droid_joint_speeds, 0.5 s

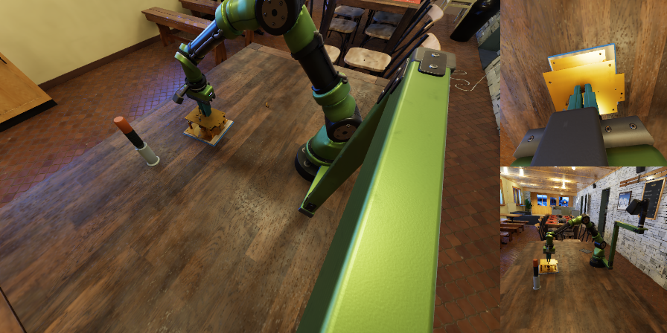R joints -24 36 -19 89 -13 62 75, 480 63 85, 7 -13 -99, -99 -11 -6, 8. Camera 19 441 534, 30 -46 -83, -84 -55 0

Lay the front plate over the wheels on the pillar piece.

[0.00, 0.02, 0.00, 0.01, 0.01, -0.03, 0.01, 1.00]
